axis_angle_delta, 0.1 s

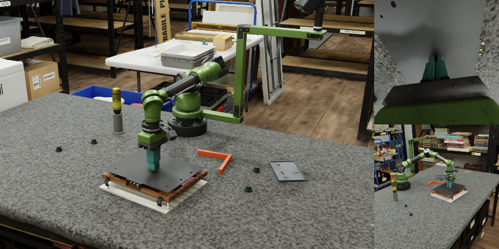R 492 120 76, 0 0 -100, 99 -14 0, 7. Camera 1615 794 731, -84 -41 -36, -44 90 1

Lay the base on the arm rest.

position: -0.1 0.0 -0.3; gripper: 0.0
